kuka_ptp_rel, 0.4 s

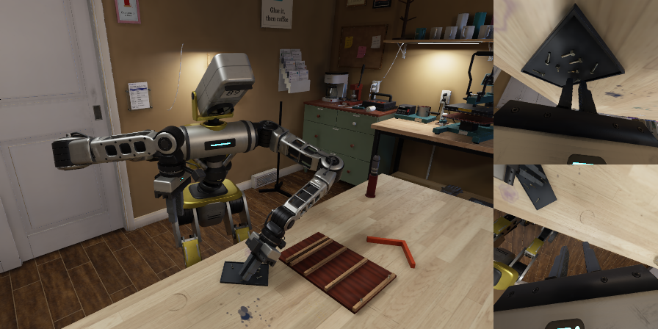R joints 110 56 -91 114 -73 100 9, 384 -225 255, 0 0 -100, 77 -64 0, 27. L joints 74 29 -100 96 -92 36 -22, 428 -40 23, 6 -64 -77, 100 10 0, 12. Torso joints 354. Base. Camera 1121 -346 679, -85 38 -36, 41 91 0

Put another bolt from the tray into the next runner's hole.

L: PTP_REL {A1 0.09, A2 0.24, A3 -0.21, A4 0.91, A5 -0.92, A6 -0.13, A7 1.15}
